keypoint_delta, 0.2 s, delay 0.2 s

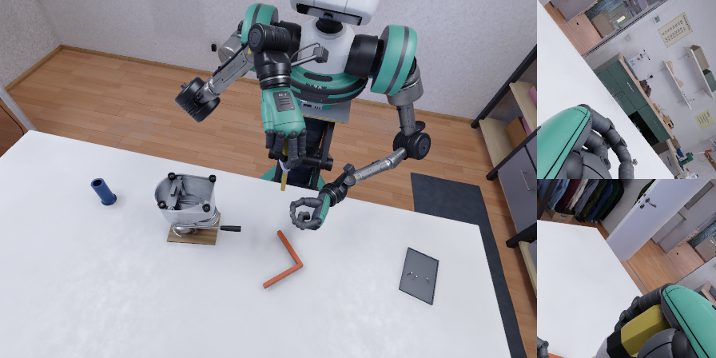R 63 447 397, 1 99 -17, 30 -17 -94, 26, tips 16 23 124, 24 65 125, 7 65 125, -10 44 56, -22 42 51. L 89 674 391, -99 -9 -13, -13 -6 99, 0, tips 18 -40 106, 19 -52 108, 7 -45 63, -10 -43 56, -22 -42 51. Base. Camera 851, 4 80 60, 100 -5 0

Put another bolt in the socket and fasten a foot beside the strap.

R503508500505498487496503515t503528491i496484495m499488495r500500500l500500500 L471501496502479525499476524t501494497i501505498m500500501r500500500l501501501 B500500500
